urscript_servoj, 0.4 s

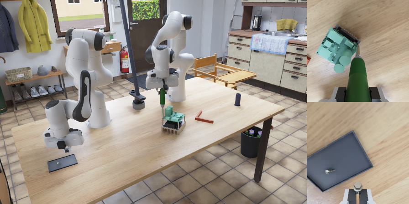R joints -6 16 -35 144 30 28 -32, 382 -670 88, 3 8 -100, 58 81 8, 4. L joints 23 4 27 123 -2 54 27, 411 -58 278, 0 0 -100, -42 -91 0, 30. Camera 1548 -870 845, -76 50 -41, 56 83 -3
servoj([-0.1069, 0.2775, -0.6074, 2.5175, 0.5252, 0.4918, -0.5559]) # right
rq_move(242) # right
servoj([0.4071, 0.0626, 0.4699, 2.1472, -0.0356, 0.9400, 0.4626]) # left
rq_move(158) # left

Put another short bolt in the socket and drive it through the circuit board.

servoj([0.0699, 0.0588, -0.6550, 2.6221, 0.3816, 0.5922, -0.0360]) # right
rq_move(241) # right
servoj([0.4064, 0.0692, 0.4689, 2.1540, -0.0392, 0.9254, 0.4624]) # left
rq_move(254) # left
